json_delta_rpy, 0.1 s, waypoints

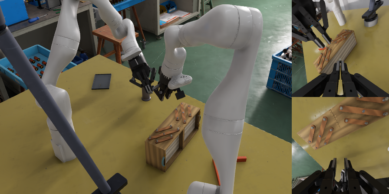R 398 83 230, 11 31 -95, -94 34 0, 20. L 418 189 203, -32 -77 -55, -70 58 -42, 3. Camera -348 -544 945, 57 56 -60, 68 -73 -4

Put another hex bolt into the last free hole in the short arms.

{"left": {"position": {"x": -2.9, "y": -23.6, "z": -4.6}, "rotation": {"roll": 1.3, "pitch": 7.9, "yaw": 5.6}, "grip": 0.05}}
